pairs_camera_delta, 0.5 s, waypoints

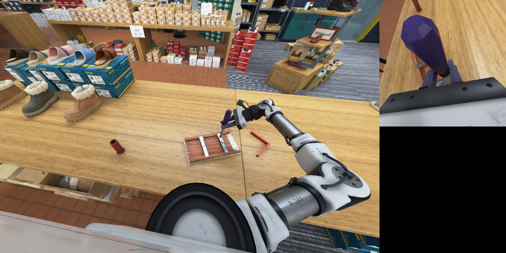R 189 -10 712, -77 35 53, 10 -76 64, 27. Base. Head 9 50. Camera 693, 0 -64 -76

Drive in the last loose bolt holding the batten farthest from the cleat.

position x=+0 y=+2 z=+2 rotation rx=-0.2 ry=+0.3 rz=-0.2 grip=-27 | base forward=+0 left=+0 turn_left=+0.0 | head pan=-0.9 tilt=-0.3
